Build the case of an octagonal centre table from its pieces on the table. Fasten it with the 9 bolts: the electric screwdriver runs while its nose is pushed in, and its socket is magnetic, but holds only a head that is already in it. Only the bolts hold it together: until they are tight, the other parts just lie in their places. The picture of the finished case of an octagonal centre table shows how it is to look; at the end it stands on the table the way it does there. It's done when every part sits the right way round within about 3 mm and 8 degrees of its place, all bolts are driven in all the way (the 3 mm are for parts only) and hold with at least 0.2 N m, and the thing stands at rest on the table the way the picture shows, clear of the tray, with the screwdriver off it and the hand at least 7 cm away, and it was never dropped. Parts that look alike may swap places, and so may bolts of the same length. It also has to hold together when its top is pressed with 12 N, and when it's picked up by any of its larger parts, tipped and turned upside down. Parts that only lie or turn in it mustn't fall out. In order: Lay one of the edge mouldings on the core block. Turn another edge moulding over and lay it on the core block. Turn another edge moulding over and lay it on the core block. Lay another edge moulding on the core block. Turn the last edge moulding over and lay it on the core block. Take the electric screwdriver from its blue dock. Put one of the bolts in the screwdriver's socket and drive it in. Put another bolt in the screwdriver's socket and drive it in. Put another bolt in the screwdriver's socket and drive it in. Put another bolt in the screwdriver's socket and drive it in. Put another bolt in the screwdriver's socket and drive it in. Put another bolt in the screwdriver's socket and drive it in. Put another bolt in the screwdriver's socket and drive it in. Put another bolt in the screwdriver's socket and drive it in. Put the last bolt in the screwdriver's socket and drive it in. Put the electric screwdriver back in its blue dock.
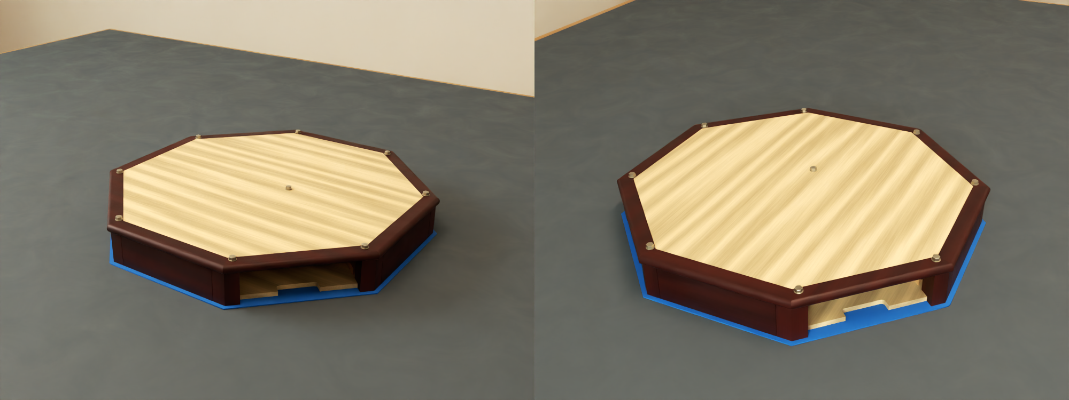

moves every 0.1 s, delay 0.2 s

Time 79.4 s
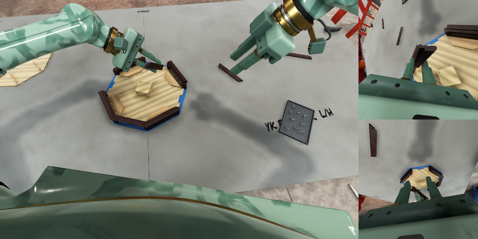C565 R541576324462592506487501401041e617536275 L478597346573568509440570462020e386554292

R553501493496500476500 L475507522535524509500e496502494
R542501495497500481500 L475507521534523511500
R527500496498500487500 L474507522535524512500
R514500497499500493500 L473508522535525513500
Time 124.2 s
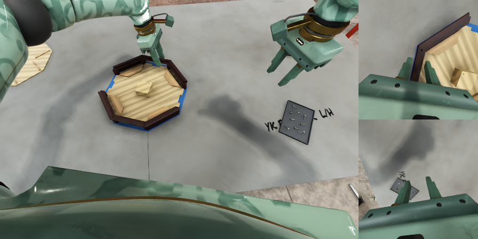C565 R566583320500600500463500593040e619522271 L480616371525597493476499403034e430539316

hold
L499498500
L499497500
L500494500
L501489499
L500481499
L500477500
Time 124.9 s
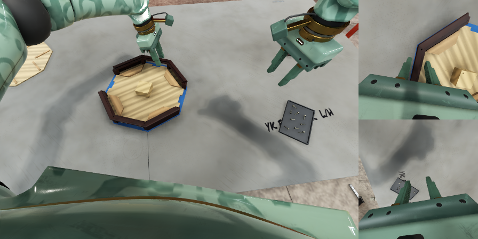C565 R566583320500600500463500593040e619522271 L480614371525597493476499403034e429538316

L500480500
L500487499
hold
hold
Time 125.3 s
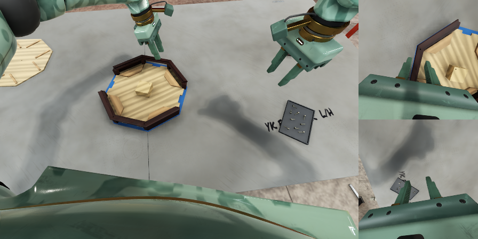C565 R566583321500600500463500593040e619522271 L480606371525597494476500403034e428533316

hold
L500499500
hold
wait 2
B501495502
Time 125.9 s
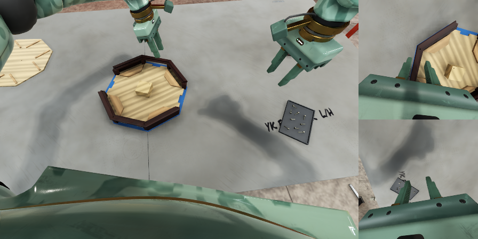C565 R566583320500600500463500593040e619522271 L480605371525597493476499403034e428533316

B502486507
B503474514
B505463519
B507453524
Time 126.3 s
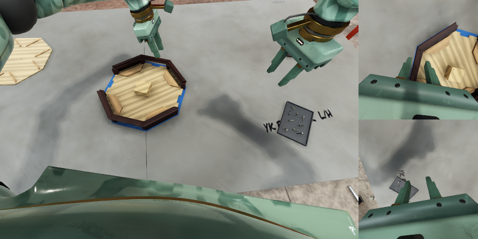C565 R567583320500600500463500593040e620522271 L480605371525597493476499403034e428533316

B509446528
B510440532
B510436534
B510434534
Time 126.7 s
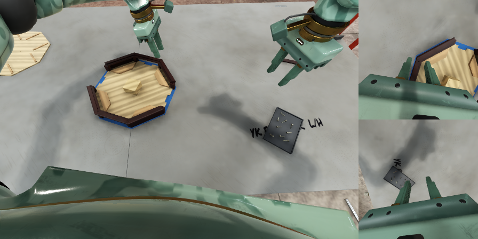C565 R567583320500600500463500593040e620522271 L480605371525597493476499403034e428533316

B510435533
R500500500 B510439531
B509445529
B507452525
